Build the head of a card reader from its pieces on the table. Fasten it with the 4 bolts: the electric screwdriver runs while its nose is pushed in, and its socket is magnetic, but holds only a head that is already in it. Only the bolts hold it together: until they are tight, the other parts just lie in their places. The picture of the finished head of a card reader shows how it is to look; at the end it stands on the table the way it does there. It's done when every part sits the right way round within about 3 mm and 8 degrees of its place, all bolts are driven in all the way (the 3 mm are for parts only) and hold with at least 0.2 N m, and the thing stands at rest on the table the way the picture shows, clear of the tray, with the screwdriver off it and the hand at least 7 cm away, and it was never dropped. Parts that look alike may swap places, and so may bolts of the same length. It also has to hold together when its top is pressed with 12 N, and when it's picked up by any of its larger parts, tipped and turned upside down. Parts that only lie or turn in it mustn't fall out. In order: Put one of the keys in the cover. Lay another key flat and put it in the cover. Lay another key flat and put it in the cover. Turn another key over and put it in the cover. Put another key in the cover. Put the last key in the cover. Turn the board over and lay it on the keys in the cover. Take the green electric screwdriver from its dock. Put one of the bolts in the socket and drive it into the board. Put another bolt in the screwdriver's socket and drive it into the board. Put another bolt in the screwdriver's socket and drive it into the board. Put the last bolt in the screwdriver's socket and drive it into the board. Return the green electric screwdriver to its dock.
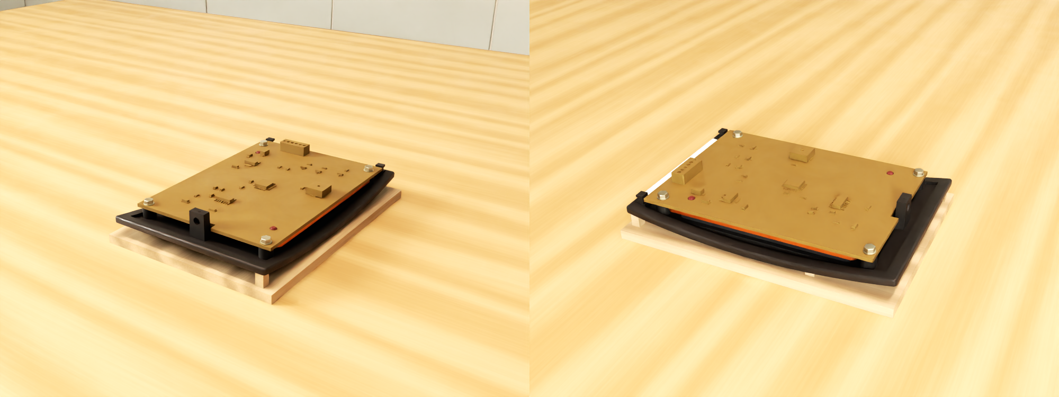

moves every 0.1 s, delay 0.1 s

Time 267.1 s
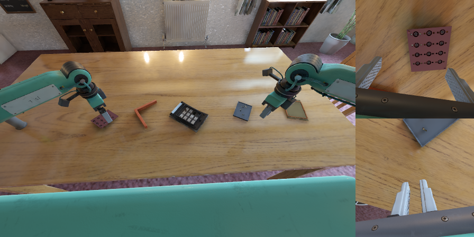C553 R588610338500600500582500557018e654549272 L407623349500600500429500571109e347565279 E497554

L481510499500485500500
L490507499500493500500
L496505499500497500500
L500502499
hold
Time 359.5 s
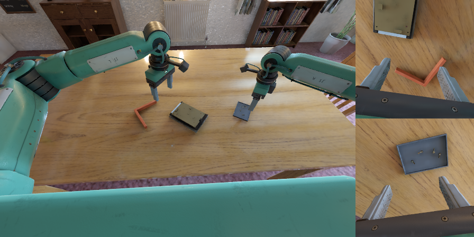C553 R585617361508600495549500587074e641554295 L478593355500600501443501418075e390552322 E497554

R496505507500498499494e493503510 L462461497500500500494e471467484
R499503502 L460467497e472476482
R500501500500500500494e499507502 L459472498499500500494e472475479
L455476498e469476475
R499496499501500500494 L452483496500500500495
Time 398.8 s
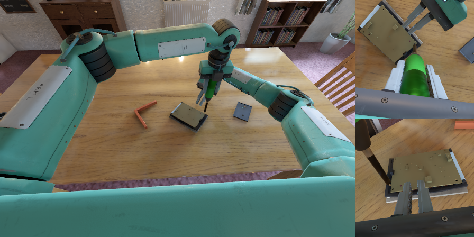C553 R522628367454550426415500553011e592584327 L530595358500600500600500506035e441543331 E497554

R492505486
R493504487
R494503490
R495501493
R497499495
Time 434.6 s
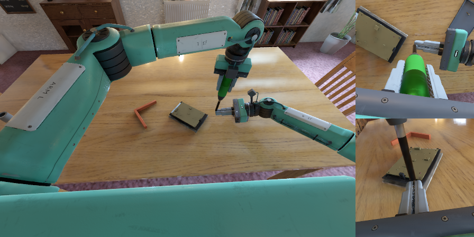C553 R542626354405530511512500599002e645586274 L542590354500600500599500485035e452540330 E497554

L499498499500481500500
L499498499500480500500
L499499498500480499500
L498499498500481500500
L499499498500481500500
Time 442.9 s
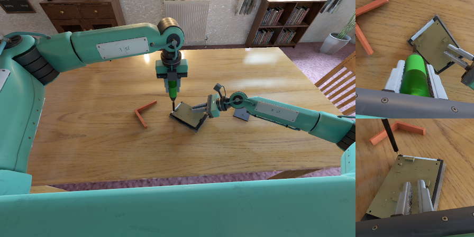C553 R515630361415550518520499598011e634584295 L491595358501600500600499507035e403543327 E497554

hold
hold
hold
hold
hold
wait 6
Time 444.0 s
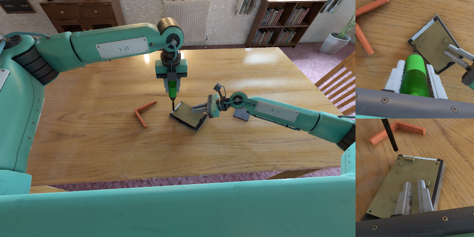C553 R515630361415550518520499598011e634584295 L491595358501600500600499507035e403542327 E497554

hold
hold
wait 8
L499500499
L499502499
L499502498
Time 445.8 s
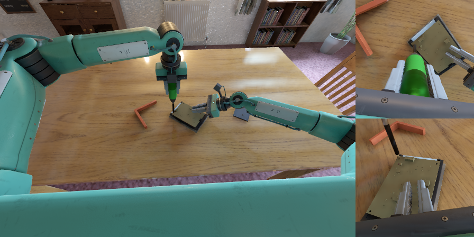C553 R515630361415550518520499598011e634584295 L491598358501600500600499507035e402544327 E497554

L499502499
L499502500
L499502499
L499498499
hold
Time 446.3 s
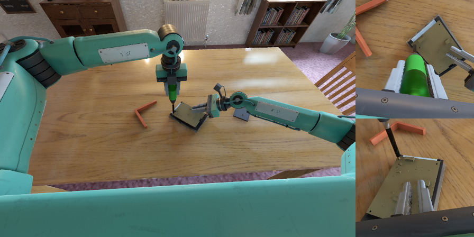C553 R515630361415550518520499598011e634584296 L491599358501600500600499507035e402545327 E497554

hold
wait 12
L499498498
L499499498
L500499498
L500499498
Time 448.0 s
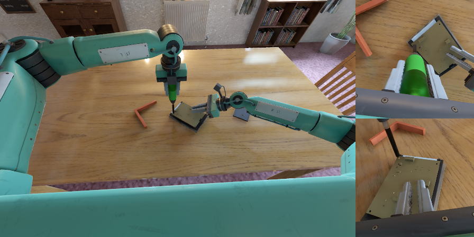C553 R515630361415550518520499598011e634584295 L491599358501600500600499507035e402545327 E497554

L500499498
hold
hold
L500499499
L499500499
hold
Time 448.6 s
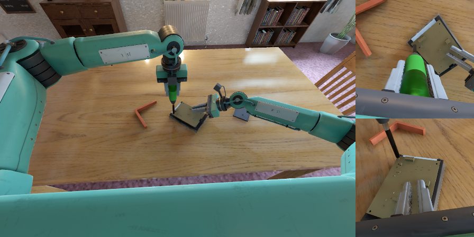C553 R515630361415550518520499598011e634584295 L491600358500600500600500507035e403545327 E497554

L498499499
hold
L499499499
L499499498
L499499498
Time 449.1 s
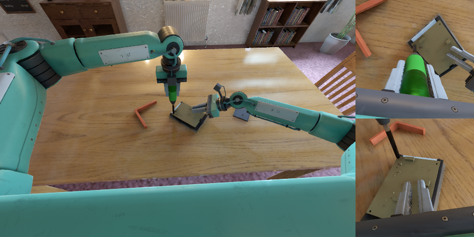C553 R515630361415550518520499598011e634584295 L491600358501600500600499507035e402545327 E497554

L499499499
hold
L500499499
hold
hold
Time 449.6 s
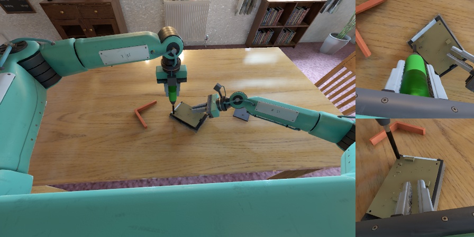C553 R515630361415550518520499598011e634584295 L491601358500600500600500507035e403545327 E497554

Le500516501
hold
hold
hold
hold
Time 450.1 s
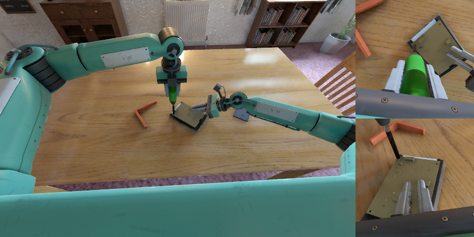C553 R515630361415550518520499598011e634584295 L491601358500600500600499507035e403550327 E497554

R499501499 L499501499
R499502499 L499502499
R499503499 L499503499
R499502499
R499501499 L499503499
R499501499
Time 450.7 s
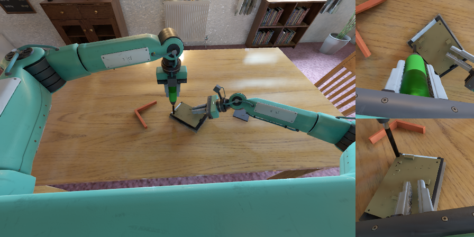C553 R515632361415550518520499598011e634585295 L491601358501600500600499507035e403550327 E497554

R499502499
R499502499 L499503499
R499502499
hold
hold
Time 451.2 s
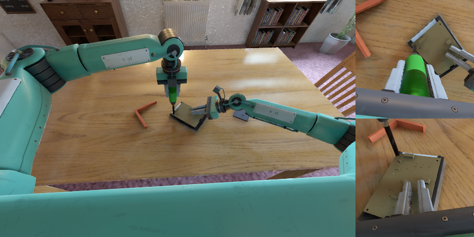C553 R515633361415550518520499598011e634586295 L491602358501600500600499507035e403550327 E497554

R500501500
hold
hold
R499502499e497517494 Le501508500
R499503499 L499503499
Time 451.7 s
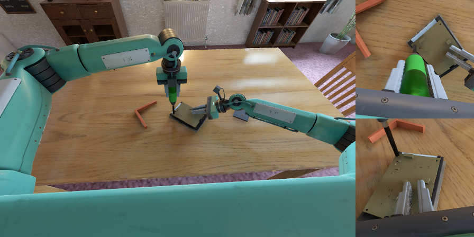C553 R515633361415550518520499598011e633588294 L491602358501600500600499507035e403551327 E497554

hold
R500504499
L499503499
L499504499
hold
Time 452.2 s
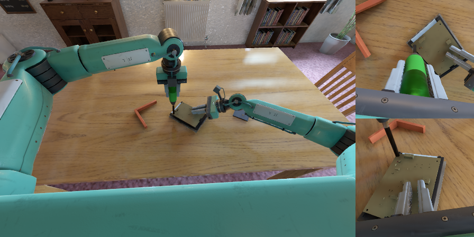C553 R515632361415549518520499598011e633590294 L491602358501600500600499507035e403551328 E497554

hold
hold
L499504499
hold
hold
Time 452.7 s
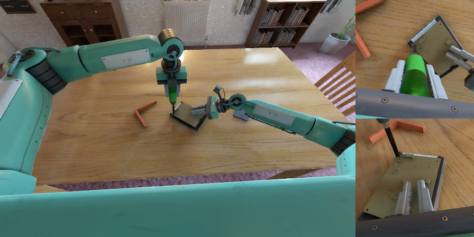C553 R515632361415549518520499598011e633590294 L491602358501600500600499507035e403551328 E497554

hold
hold
L499504499
hold
hold
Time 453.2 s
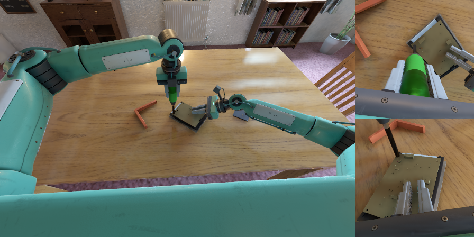C553 R515632361415549518520499598011e633590294 L491602358501600501600499507035e403552328 E497554

hold
L499504499
hold
hold
hold
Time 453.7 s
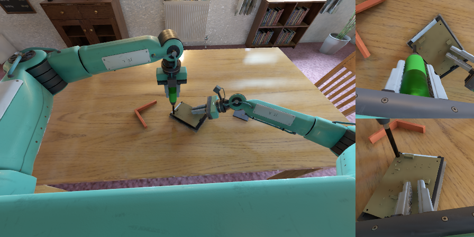C553 R515632361415549518520499598011e633590294 L491602358501600500600499507035e403552328 E497554

L499504499
hold
hold
hold
hold
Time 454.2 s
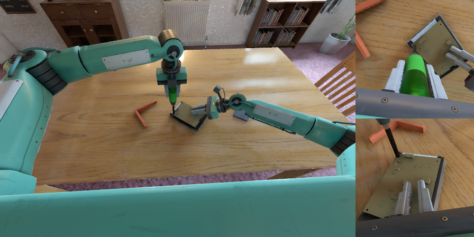C553 R515632361415549518520499598011e633590294 L491602358501600500600499507035e403552328 E497554

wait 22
L499503499
L499500499
L499496499
L499490500
R500505499 L499485500
L499479500
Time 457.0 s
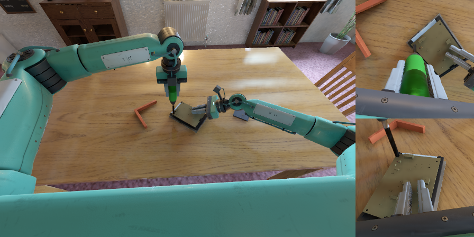C553 R515632361415549518520499598011e633590293 L491599358501600500600499507035e403550327 E497554

R500503498 L500480499
R500499499 L500485499
R500494499500501498500 L499490499
R502487500499504497500 L499494499
R505483500498508494500 L499496498
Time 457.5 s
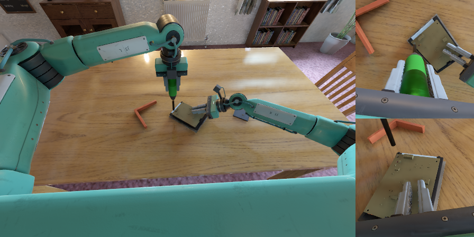C553 R516630361416551520523500597011e634587293 L491593358501600500600499507035e403546327 E497554

R510485502496514489500
R514489503494520486500e505479505
R518493505492526484500
R522498506490530483500
R524498506487532482500
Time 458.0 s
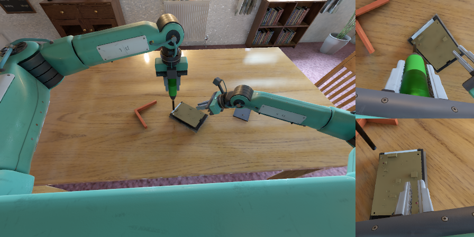C553 R524625363443572539558501582011e636578296 L491593358501600500600499507035e403547327 E497554

R524498505485533483500
R523498505484533486500
R525498505483535489500
R525498502484537492500
R526498501486540495500
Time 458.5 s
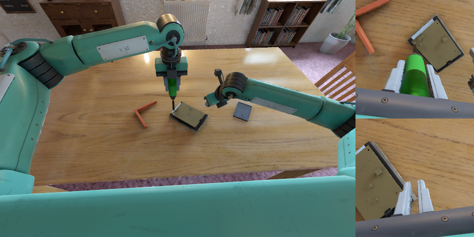C553 R538624366487592537595501532011e628577306 L491593358501600500600499507035e403547327 E497554

R526499502488541498500
R527500503489543500500e492500508
R526500504490544501500
R526500504492544502500
R526501504492544503500
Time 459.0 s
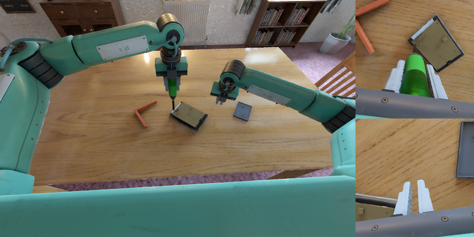C553 R552624368508598519590501456011e625578308 L491593358501600500600499507035e403546327 E497554

R527501504493545505500
R526501504494545506500
R525500503495544507500
R525500503497544507500
R525502503498544507500
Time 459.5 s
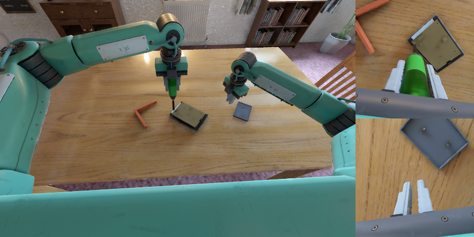C553 R566625371505600502529501404011e628580304 L491593358501600500600499507035e403546327 E497554

R525504504499545507500
R523505504501545506500e511501486
R523505505502545506500
R522505505502543505500e508508485
R520509504502537504500
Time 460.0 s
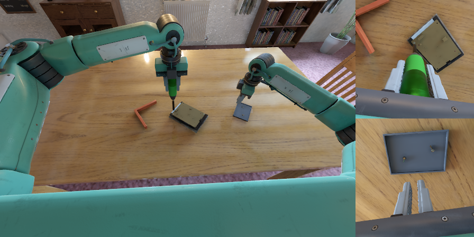C553 R579628374494600504450500414011e634582296 L491593358501600500600499507035e403547327 E497554

R517512504502530503500
R510511503502520502500e499517491
R505510501502513501500e488535492
R501509499e485535494
R500506499
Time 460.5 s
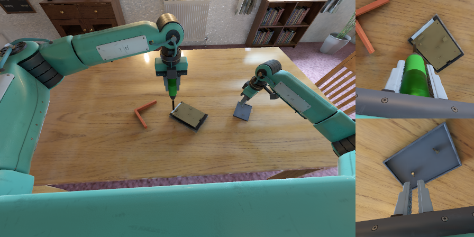C553 R584635375492599509423500436011e633594290 L491593358501600500600499507035e403546327 E497554

hold
R499499499500500500500
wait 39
R499499499
R500501499500499499500
R500503499
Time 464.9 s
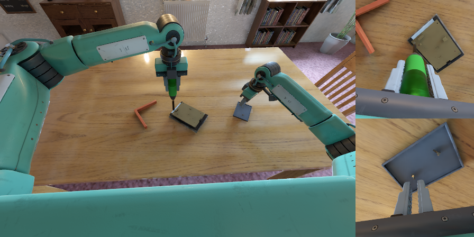C553 R584636375493599508424500436011e632595290 L491593358501600500600499507035e403547327 E497554

R500504499500499499500
R499504499
R499503499500499500500
R500503499
R500504499
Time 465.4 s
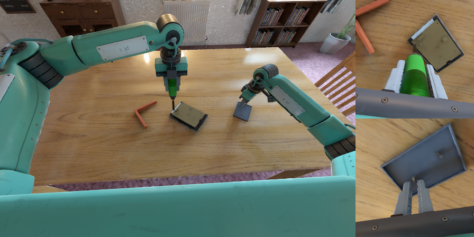C553 R584638375493599508425500434011e632595290 L491593358501600500600499507035e403547327 E497554

R499503499
R499501499
R499500499
R499499499
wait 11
R499498499500500500489
hold
